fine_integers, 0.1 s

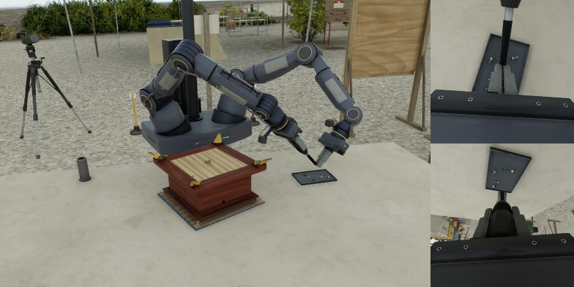R 525 178 152, 7 65 -76, -100 -1 -10, 31. L 534 274 58, -6 -64 -76, -100 9 0, 2. Base. Camera 1470 -656 659, -83 42 -37, 47 88 -3
52454,17819,15223,-18223,17396,5753,3143,53393,27375,5834,17205,-18841,6253,157,0,0,0

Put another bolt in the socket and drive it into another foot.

52464,17896,15319,-19940,14701,4808,2144,53391,27333,5870,17191,-18826,6260,0,0,0,-1
